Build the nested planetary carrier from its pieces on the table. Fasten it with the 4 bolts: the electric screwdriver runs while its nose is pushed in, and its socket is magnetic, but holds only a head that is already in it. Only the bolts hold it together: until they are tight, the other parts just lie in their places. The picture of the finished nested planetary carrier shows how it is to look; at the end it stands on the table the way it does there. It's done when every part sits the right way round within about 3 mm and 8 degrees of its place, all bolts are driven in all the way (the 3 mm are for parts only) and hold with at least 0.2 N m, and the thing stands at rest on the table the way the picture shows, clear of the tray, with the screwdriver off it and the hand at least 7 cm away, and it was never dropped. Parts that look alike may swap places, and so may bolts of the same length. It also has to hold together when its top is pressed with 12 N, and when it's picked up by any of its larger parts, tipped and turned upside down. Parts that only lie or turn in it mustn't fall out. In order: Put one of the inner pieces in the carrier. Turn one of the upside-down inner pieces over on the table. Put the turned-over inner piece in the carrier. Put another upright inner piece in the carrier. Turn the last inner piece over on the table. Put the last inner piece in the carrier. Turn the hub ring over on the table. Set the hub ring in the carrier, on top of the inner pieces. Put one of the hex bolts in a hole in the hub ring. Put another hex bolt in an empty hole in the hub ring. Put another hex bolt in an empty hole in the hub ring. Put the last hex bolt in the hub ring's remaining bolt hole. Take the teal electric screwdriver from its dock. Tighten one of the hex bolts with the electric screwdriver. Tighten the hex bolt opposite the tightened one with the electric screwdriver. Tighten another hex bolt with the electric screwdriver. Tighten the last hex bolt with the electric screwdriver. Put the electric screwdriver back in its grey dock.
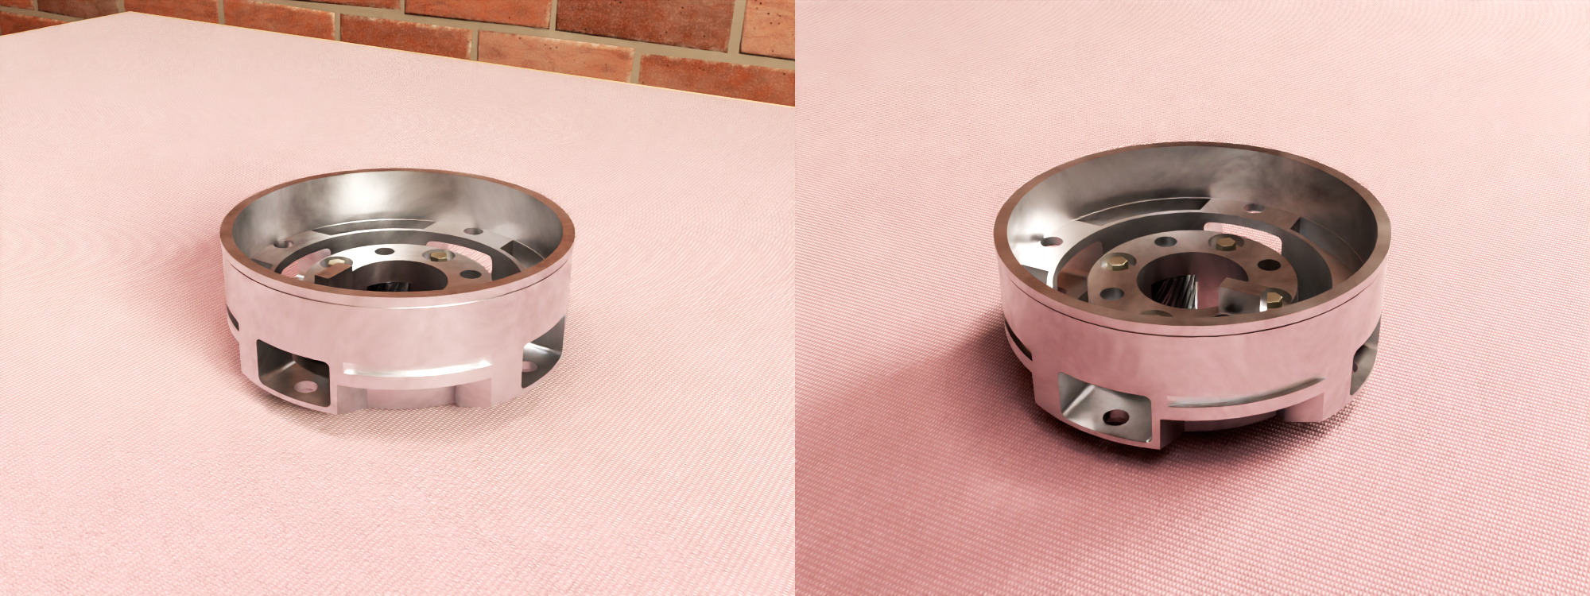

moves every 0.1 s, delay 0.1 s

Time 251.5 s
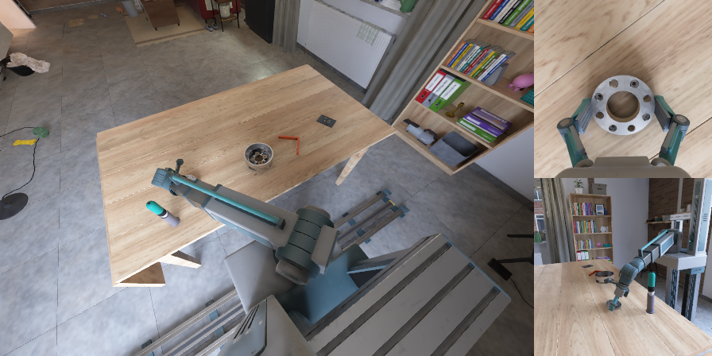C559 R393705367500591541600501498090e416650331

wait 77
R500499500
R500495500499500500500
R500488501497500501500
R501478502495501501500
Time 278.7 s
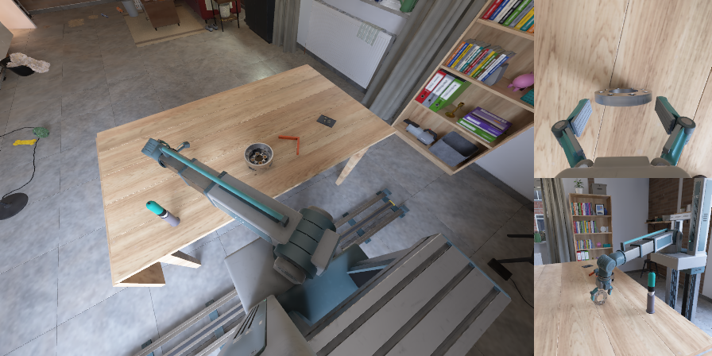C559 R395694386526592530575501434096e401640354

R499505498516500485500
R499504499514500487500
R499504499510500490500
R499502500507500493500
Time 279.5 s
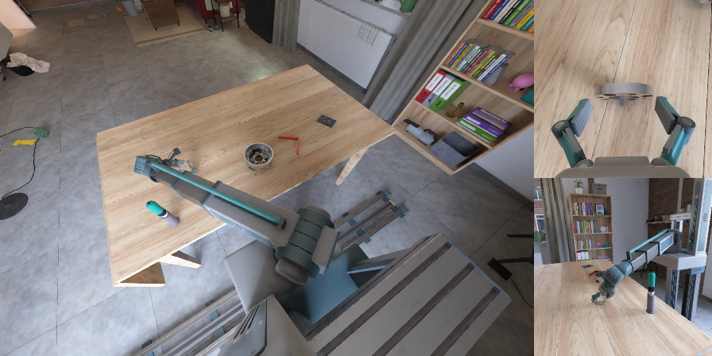C559 R394695386541578547575500434096e393649345

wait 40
R501500500
R502502501
R503504502
R503505503
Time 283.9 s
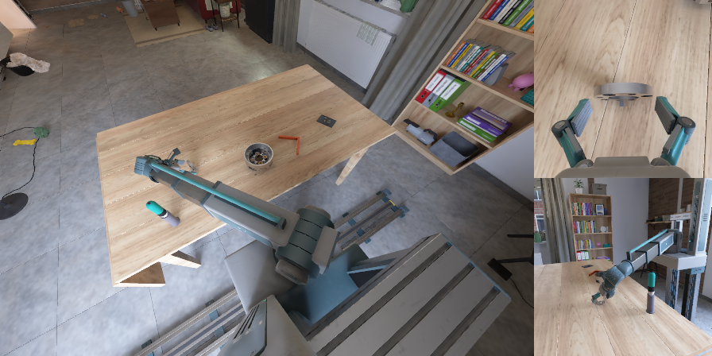C559 R395696386541578547575500434096e393650345

R504505503
R504505503
R504504503
R502503502
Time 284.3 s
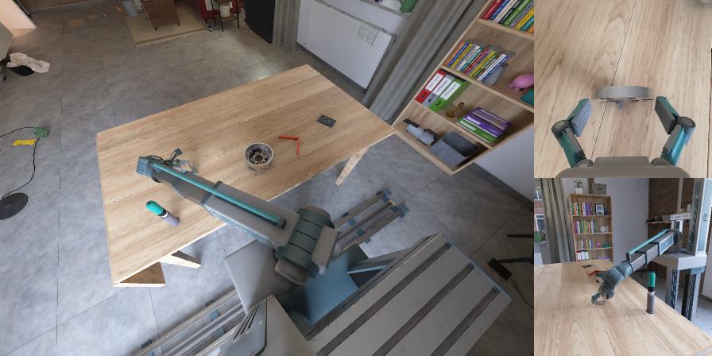C559 R396697387542578547575500434096e394651346

hold
hold
R500500500500500500480
hold
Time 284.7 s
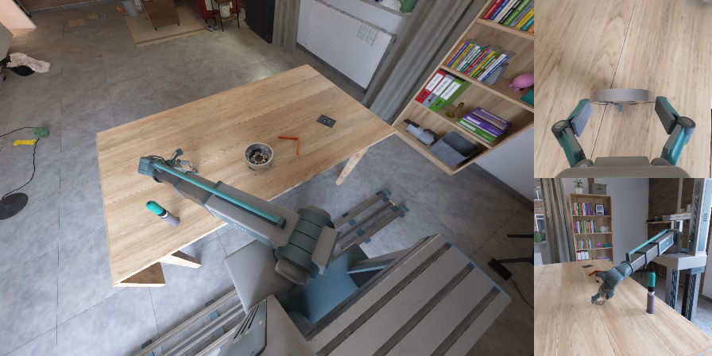C559 R396698387541578547575500434096e394652346

hold
hold
hold
hold
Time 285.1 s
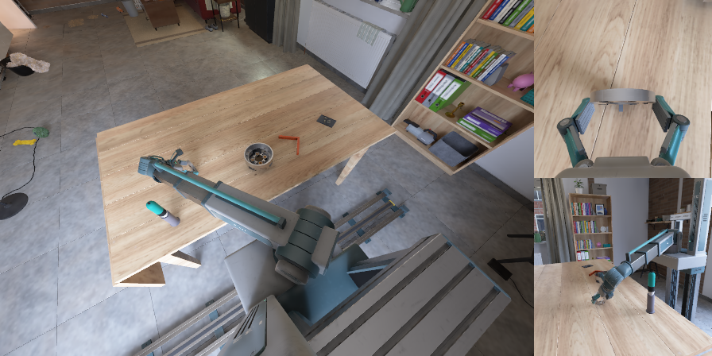C559 R396698387541578548575500434090e394651346

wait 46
R500498499499500500500
R500496499498500502500
R500495499495500504500
R500495500492500507500
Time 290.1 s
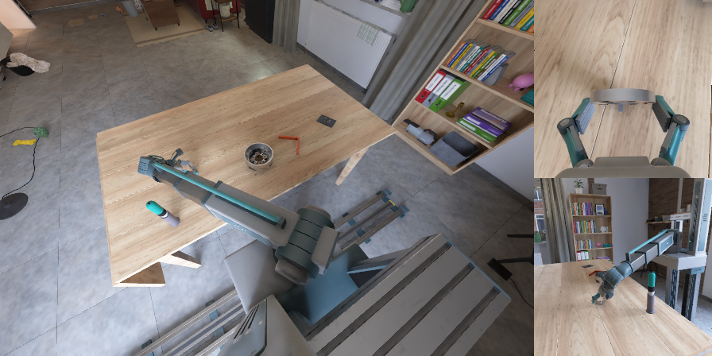C559 R396697387541579546575500434089e395650347

R500495500489500510500
R500496500486500513500
R499497499484500515500
R499498499483500517500
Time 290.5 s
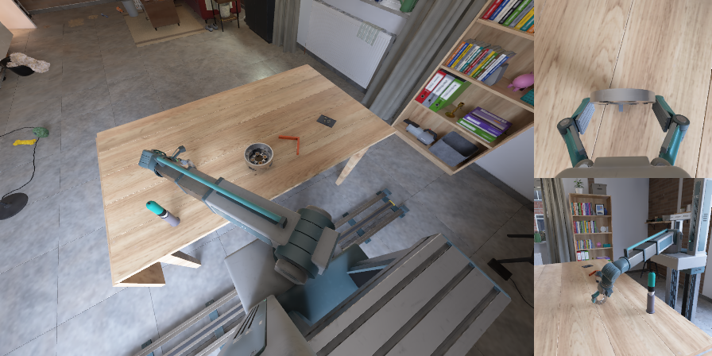C559 R397696387532588536575500434089e400644352

R499499499483500517500
R499500500483500517500
R500500500483500517500
R499501500482500517500
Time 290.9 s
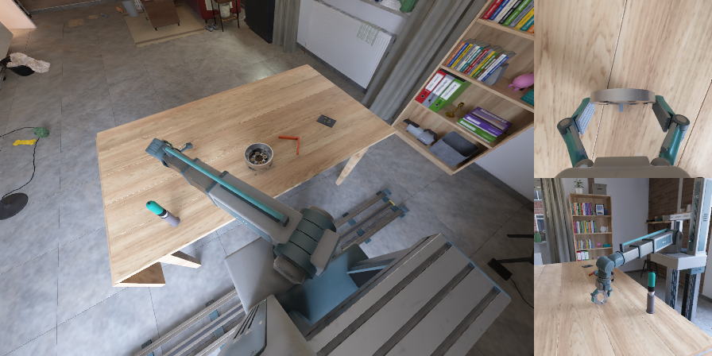C559 R397696387515597518575501434089e409639361

R500501500482500517500
R500501500482500517500
R500502500483500517500
R500503500483500517500
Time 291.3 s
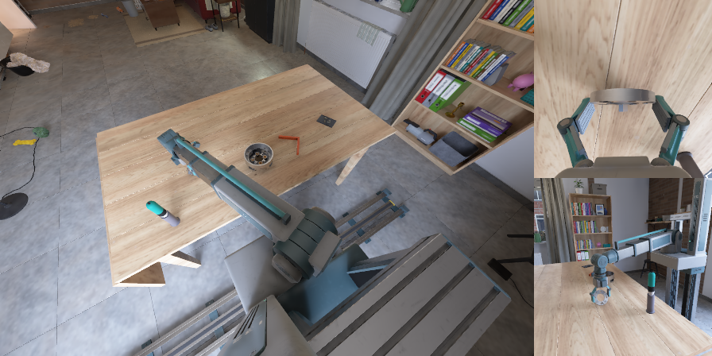C559 R397697387496600498575502434089e418639370

R500505501482500517500
R500505501482500517500
R500505501482500517500
R501504501483500517500
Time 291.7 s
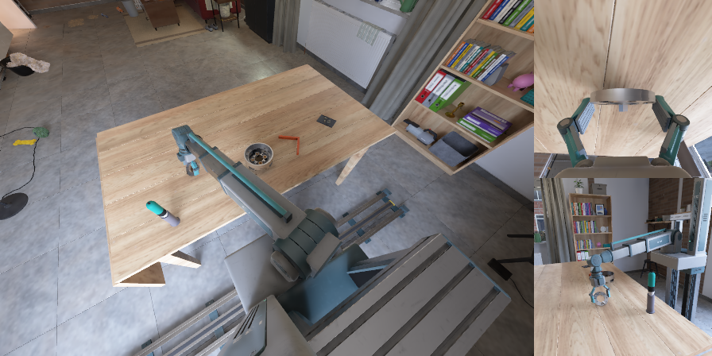C559 R397699388478595479574502433089e426643380

R501505501483500517500
R501506501482500517500
R501507501482500517500
R501508502483501517500
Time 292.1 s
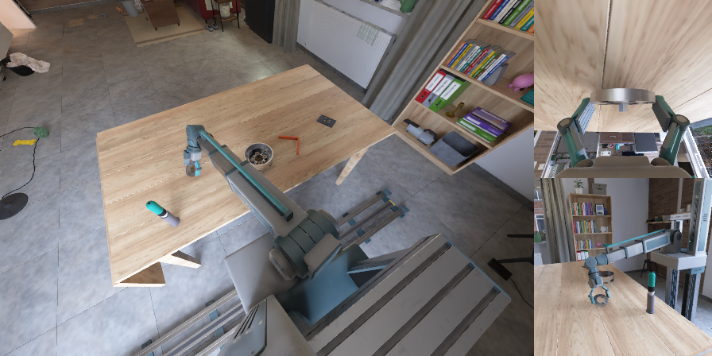C559 R397702388461584461574503433089e434650389

R501507501484501515500
R501506501486500513500
R501504501490500510500
R501503501493500507500
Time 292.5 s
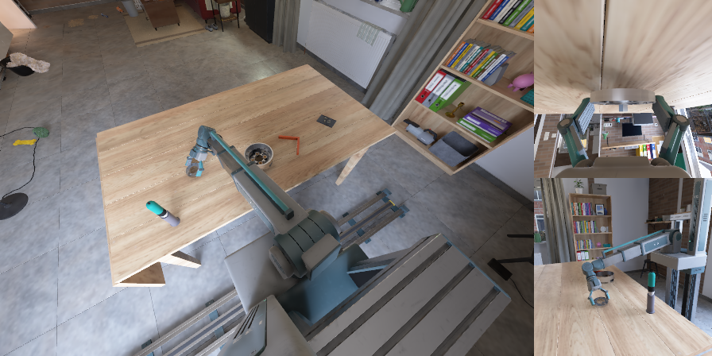C559 R397705388449568448573503432089e440659396

R501502500496500504500
hold
R500500500
hold
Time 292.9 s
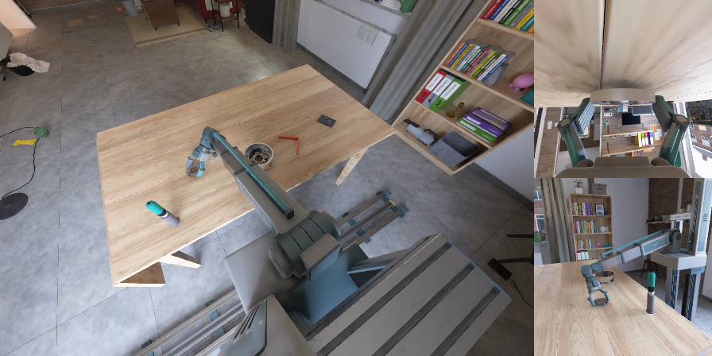C559 R398706388446563445573503432089e441662397

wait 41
R500501500
R500502500
R500503500
R500503500
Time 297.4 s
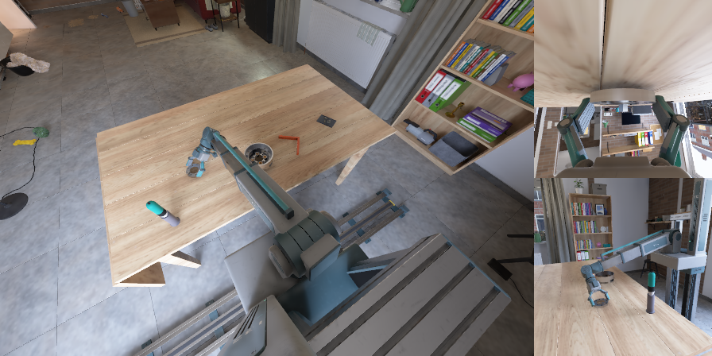C559 R398706388446563445573503432089e441662397

hold
R500502500
R500502500
R500502500
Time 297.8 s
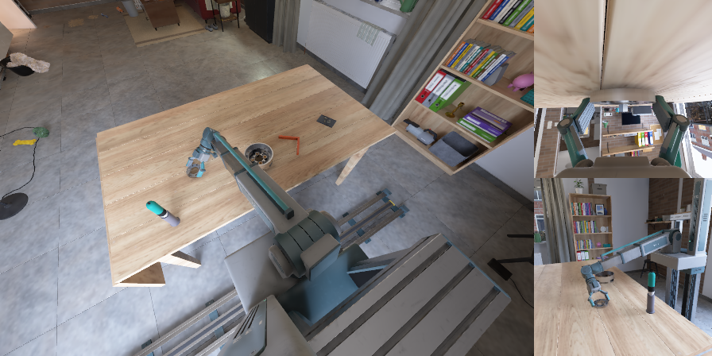C559 R398707388446563445573503432089e441663397

R500502501
R500503501
R500500500
hold
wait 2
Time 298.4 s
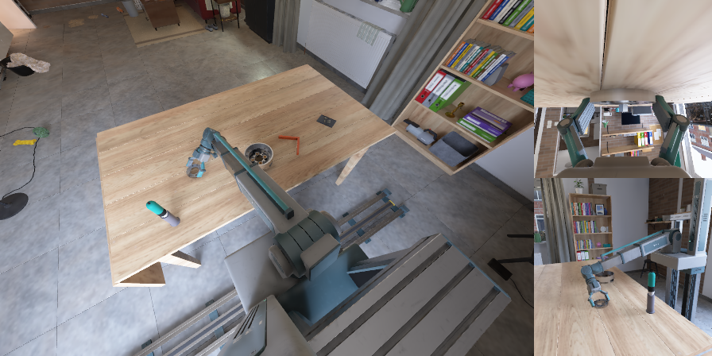C559 R398707388445563445573504432089e441663397

hold
hold
hold
R500500501500500500514
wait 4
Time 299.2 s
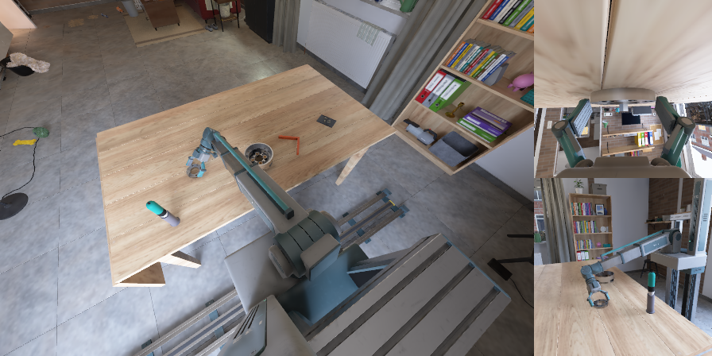C559 R398707389445563445573504432096e441663397

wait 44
R500496500501500499500
R500491500502500498500
R501482500504500496500
R501474499507500494492
R500474499510498493500
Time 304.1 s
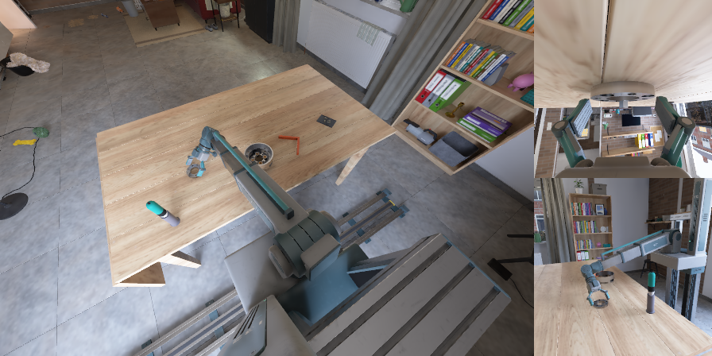C559 R398703389447566447573503432096e440657396

R498480497513496493481
R497489497515493493500
R496496496518492492491
R495499496519490491500
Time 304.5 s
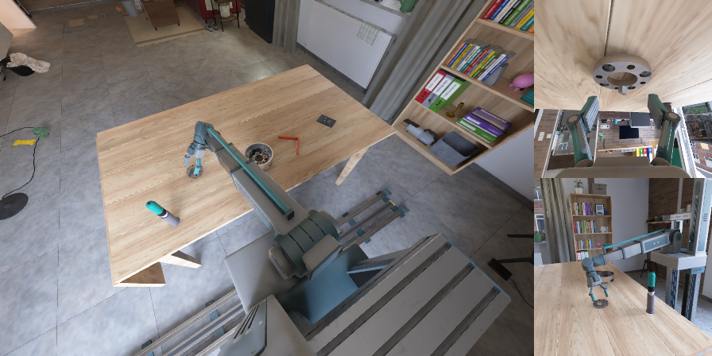C559 R397697388455577455577507436075e436647390

R495500495520489490486
R495500495520488490500
R496500495519488490488
R496501495519488489500
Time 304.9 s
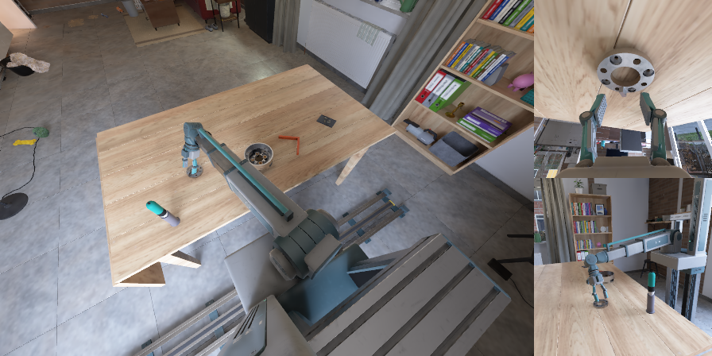C559 R395696386468589468585511448051e428641381

R496500496518488489489
R495499495518487488500
R495499495517487488492
R495500496515488488500
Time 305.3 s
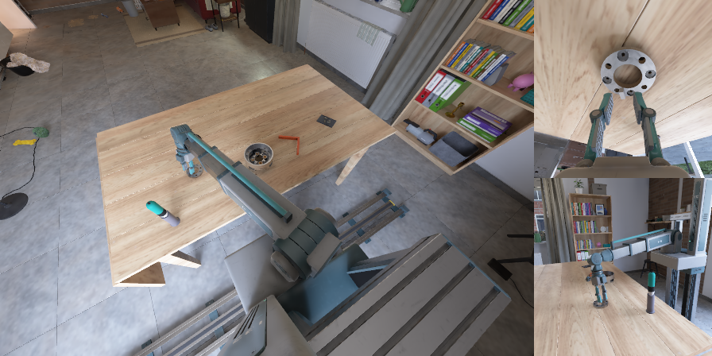C559 R393696384483597484592510463030e420638372

R496500497513490489500
R497500498510492492500
R498499498507495494500
hold
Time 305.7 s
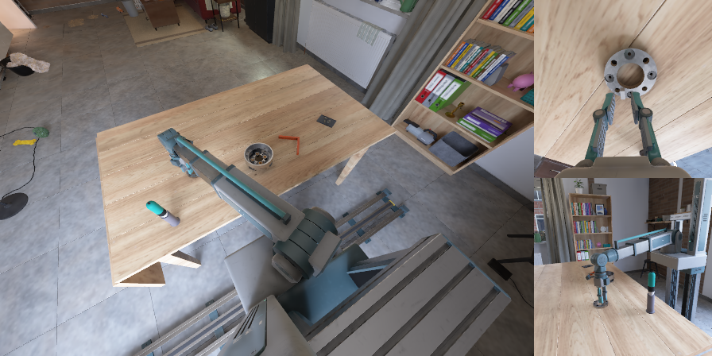C559 R392696383495600497596504474027e413637366

R500500499502499498503
R500500500500499499503
R500500500500499500503
R500500500500500500503
